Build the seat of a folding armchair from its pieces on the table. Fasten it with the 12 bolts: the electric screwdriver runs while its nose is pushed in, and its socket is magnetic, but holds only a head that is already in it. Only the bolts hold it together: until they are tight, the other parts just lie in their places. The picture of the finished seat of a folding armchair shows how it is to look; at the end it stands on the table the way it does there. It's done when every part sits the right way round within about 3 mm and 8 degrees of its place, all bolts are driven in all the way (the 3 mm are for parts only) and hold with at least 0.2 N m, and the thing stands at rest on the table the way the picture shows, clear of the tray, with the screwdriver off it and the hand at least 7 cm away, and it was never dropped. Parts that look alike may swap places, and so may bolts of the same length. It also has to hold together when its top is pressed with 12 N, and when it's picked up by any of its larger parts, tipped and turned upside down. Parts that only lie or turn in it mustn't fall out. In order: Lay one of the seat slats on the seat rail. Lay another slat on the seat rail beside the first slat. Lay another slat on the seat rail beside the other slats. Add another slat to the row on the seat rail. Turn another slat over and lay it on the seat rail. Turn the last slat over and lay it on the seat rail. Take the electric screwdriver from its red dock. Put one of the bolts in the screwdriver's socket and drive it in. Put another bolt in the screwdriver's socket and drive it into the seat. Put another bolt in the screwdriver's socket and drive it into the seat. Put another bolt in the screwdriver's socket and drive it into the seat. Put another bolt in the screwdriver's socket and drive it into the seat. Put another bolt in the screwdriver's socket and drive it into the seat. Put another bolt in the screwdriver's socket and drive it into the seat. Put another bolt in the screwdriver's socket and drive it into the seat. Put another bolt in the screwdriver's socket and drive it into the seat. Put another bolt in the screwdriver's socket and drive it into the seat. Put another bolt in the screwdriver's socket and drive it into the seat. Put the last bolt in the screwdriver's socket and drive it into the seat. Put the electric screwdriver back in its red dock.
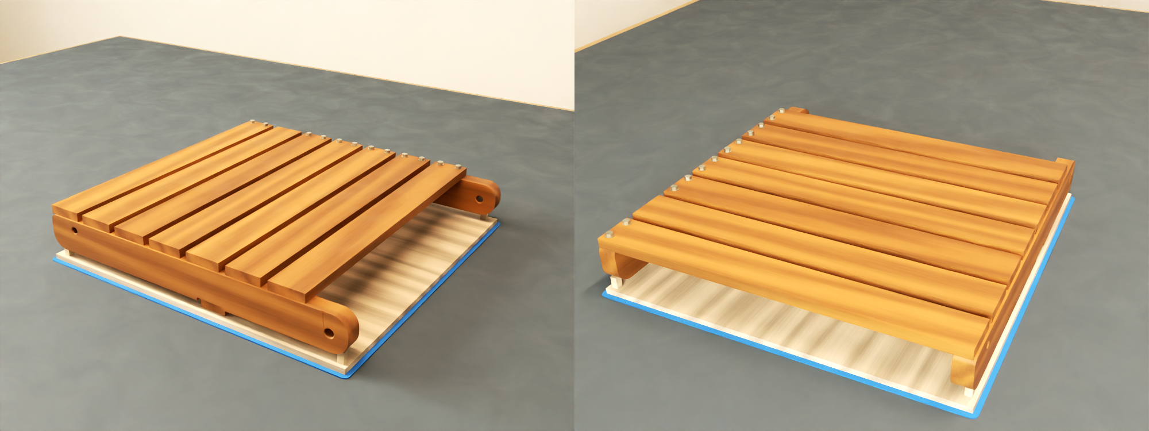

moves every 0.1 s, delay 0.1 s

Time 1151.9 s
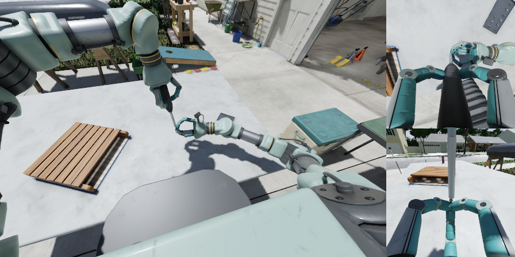C551 R480620349401513508514550585000t500493633i506505633m493504633e596607305 L474578349513599498590489543028t500524632i517491632m480489632e415521301 E485550

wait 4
L499498499500500501500
L501498504496497502500
L505499509492495504500
L509499510492492508500
L513498506494491511500
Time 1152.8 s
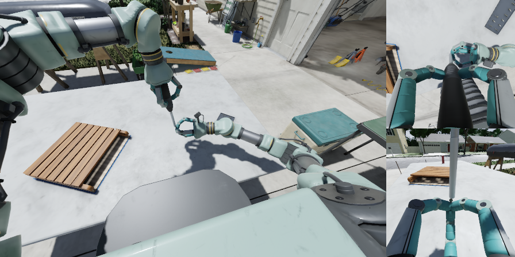C551 R480620349401513508514550585000t500493633i506505633m493504633e596607305 L475579351511599494588493546028t500524632i517491632m480489632e421521303 E485550

L516497498500489513500
L517497490505488514500
L512497483511488510500
L505497479515488505500
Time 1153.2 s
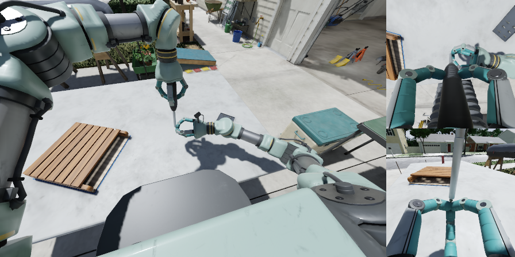C551 R479620349401513508514550585000t500493633i506505633m493504633e596607304 L479579351498600490582507556028t500524632i517491632m480489632e434517304 E485550

L494497479515487496500
L486497482512487490500
L480498491505487485500
L480498501497488485500
